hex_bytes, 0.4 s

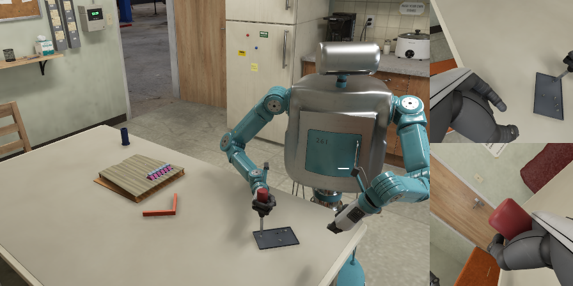R 192 747 1029, 65 0 -76, -76 8 -64, 0, tips 35 65 103, 20 39 66, 6 39 65. L 354 721 933, -10 68 73, 66 -50 55, 14, tips 15 -26 124, 15 -68 125, 7 -44 74. Base. Camera 899, -1 43 90, 100 3 0

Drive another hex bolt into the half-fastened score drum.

77C81280B81C7F97F1FFF800800800800800800800800800800800800800800800D9F800800800800800800800800800800800800
